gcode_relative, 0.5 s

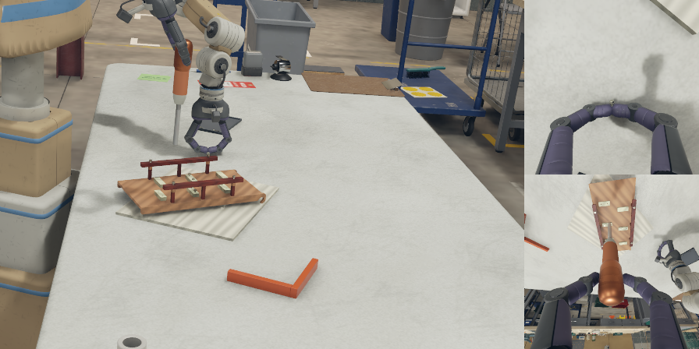R 468 -193 329, 33 30 -90, -57 82 6, 29, tips 0 -24 145, 0 21 146. L 433 141 2, 1 1 -100, -87 -50 -1, 0, tips 0 8 128, 0 -6 129. Base. Camera 1027 -1787 739, -21 91 -36, 96 26 9

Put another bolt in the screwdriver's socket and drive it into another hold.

T1 G91 G1 X-12.0 Y56.8 Z-14.8 A13.4 B-0.1 C-4.6 S13.7
T2 G91 G1 X-2.4 Y2.3 Z30.3 A-2.0 B-0.4 C-5.5 S0.0
T2 M100 (index) 0.0 0.3 -1.0
